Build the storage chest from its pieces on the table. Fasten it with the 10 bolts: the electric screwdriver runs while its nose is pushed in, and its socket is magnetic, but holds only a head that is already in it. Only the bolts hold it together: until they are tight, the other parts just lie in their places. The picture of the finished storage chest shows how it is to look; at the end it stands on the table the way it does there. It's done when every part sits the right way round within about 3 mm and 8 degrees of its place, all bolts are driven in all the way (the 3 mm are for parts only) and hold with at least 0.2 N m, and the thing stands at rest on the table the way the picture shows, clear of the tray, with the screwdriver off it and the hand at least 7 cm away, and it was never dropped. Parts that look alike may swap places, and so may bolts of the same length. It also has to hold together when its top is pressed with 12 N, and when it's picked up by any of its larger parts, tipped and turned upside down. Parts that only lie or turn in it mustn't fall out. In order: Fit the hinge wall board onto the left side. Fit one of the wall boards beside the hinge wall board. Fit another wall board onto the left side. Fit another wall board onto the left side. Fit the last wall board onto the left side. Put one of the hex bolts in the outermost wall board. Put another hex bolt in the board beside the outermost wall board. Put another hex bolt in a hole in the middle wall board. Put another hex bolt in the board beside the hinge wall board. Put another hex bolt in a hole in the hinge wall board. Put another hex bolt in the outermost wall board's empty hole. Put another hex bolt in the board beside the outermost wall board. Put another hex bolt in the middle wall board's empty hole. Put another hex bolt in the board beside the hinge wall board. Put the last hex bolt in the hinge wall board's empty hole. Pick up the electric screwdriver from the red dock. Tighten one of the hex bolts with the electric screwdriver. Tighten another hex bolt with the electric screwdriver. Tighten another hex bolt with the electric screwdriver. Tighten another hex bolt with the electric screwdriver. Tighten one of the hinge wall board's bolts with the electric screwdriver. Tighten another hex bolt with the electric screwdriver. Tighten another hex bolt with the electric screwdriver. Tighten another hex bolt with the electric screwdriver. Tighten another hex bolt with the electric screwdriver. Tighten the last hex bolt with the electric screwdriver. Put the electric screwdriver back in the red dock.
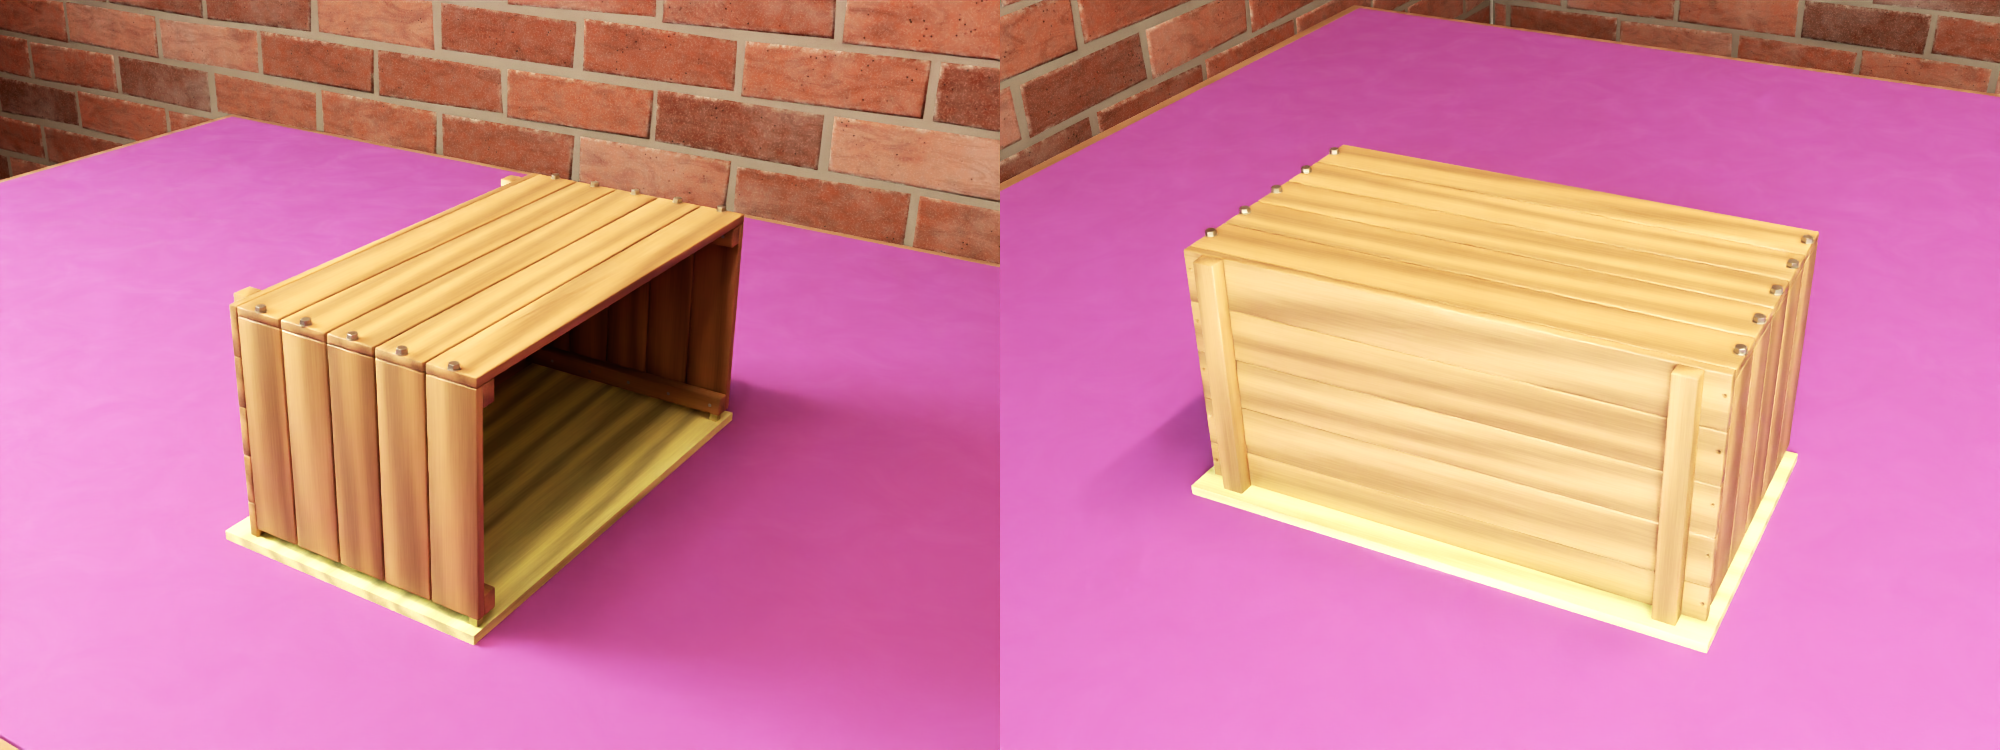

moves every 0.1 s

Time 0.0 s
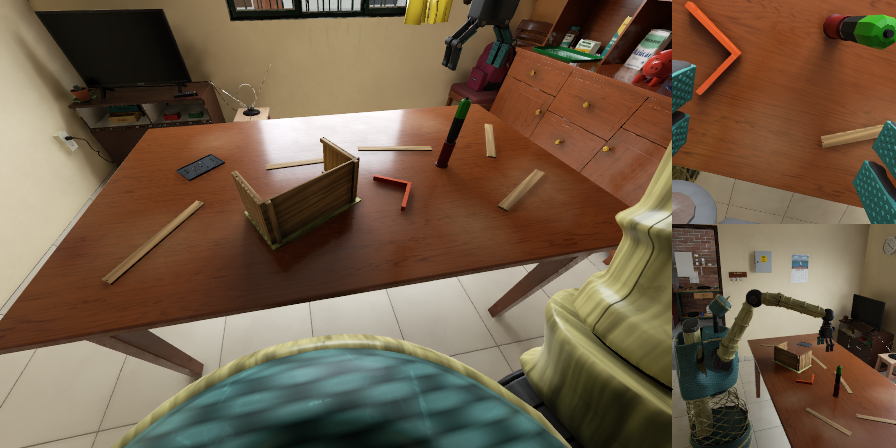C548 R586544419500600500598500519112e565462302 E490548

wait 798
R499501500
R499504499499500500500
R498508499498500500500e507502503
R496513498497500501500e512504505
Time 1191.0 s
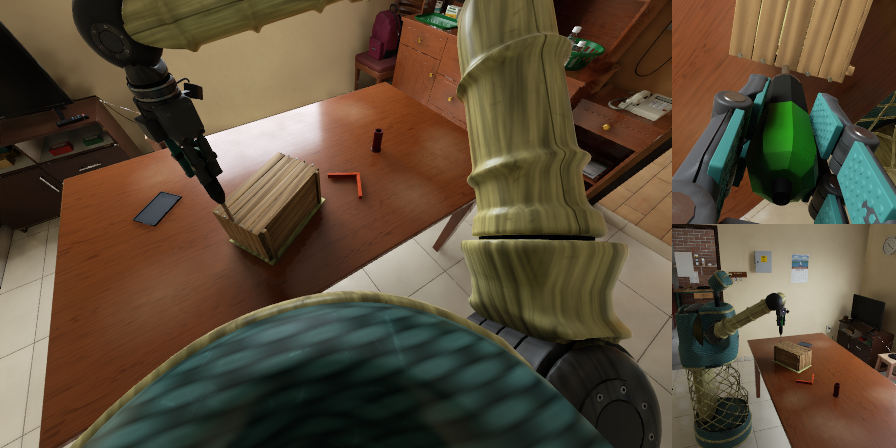C555 R430584341499600500585501448031e548509361 E483554

R499506500
R500505500
hold
hold
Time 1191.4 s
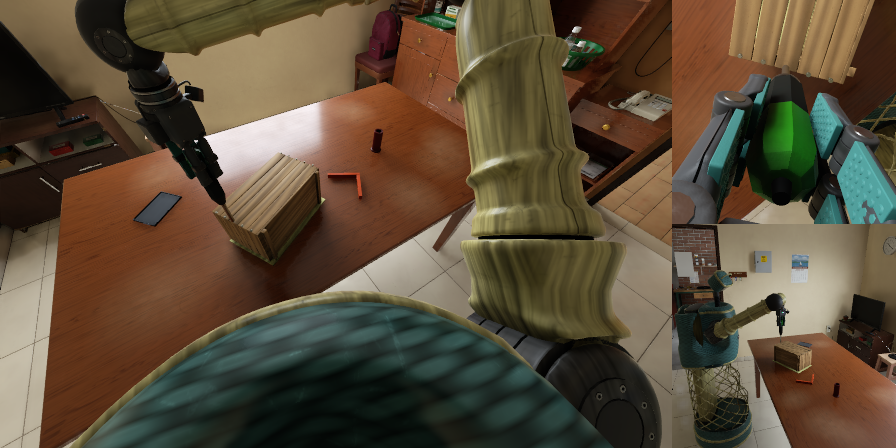C555 R430585341498600501585502448031e548509361 E483554

hold
hold
hold
hold
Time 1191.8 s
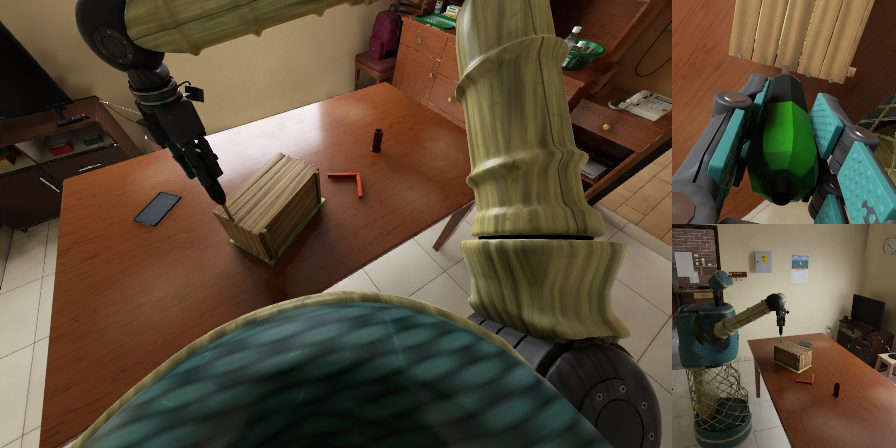C555 R430585341498600501585502448031e548509361 E483554

hold
hold
hold
hold
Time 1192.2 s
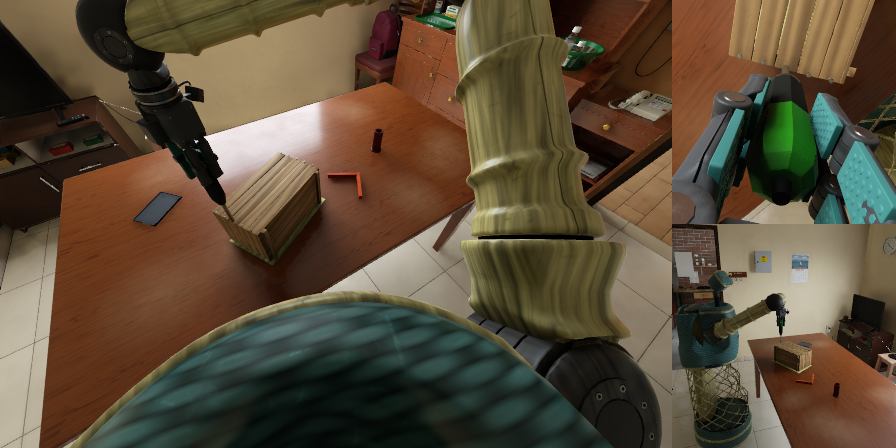C555 R430585341498600501585502448031e548509361 E483554

hold
R500504500
hold
hold
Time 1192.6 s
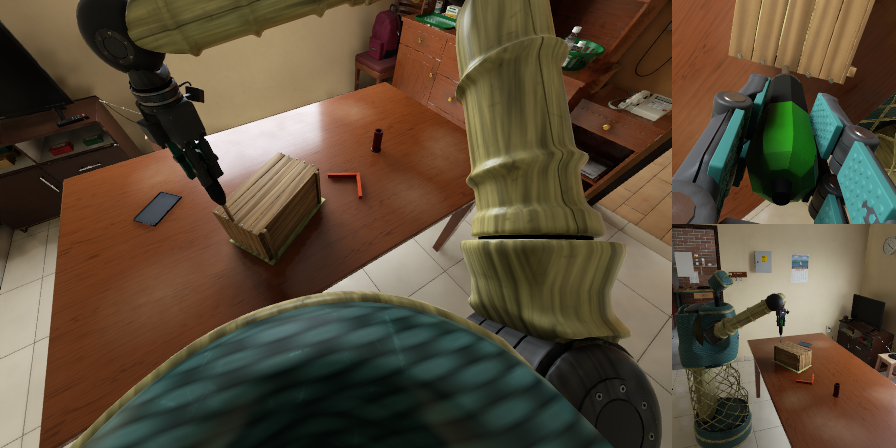C555 R430585341498600501585502448031e548509361 E483554

hold
hold
R499504501
hold
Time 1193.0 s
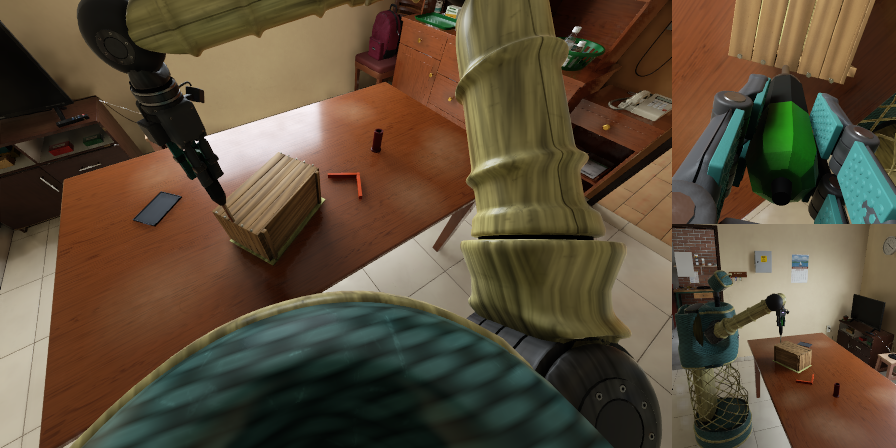C555 R430585341498600501585502448031e548509361 E483554

R499504500
R500504499
hold
hold
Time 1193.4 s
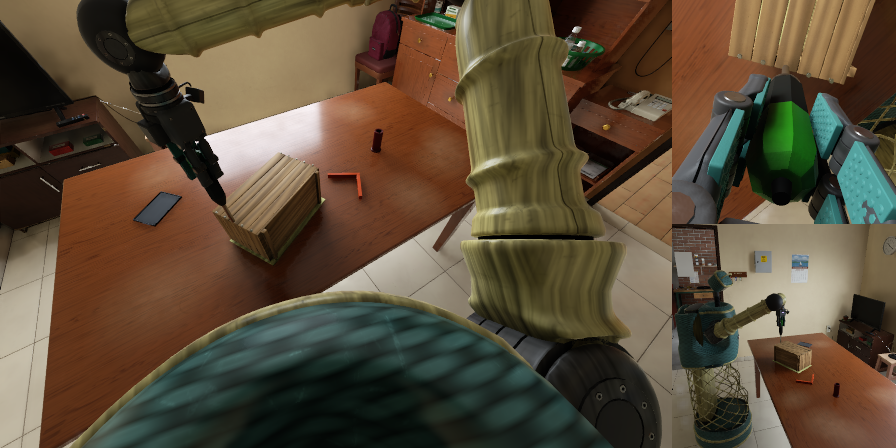C555 R430585341498600501585502448031e548509361 E483554

R500504500
hold
hold
hold
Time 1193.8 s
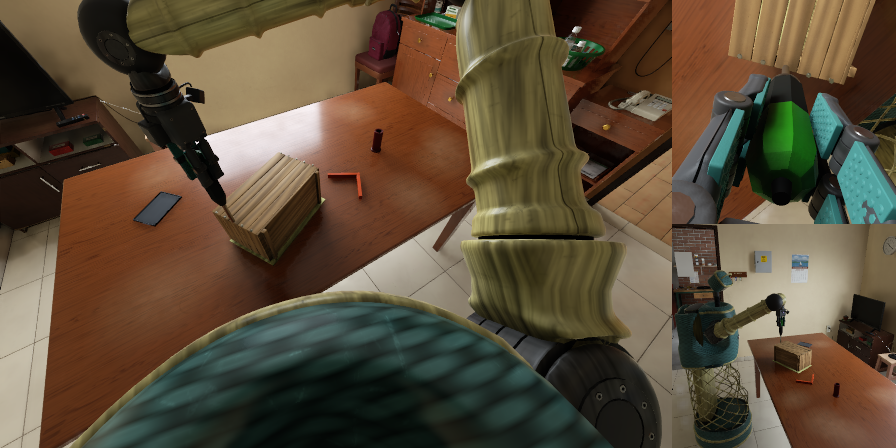C555 R430585341498600501585502448031e548509361 E483554

hold
hold
R500503501
hold
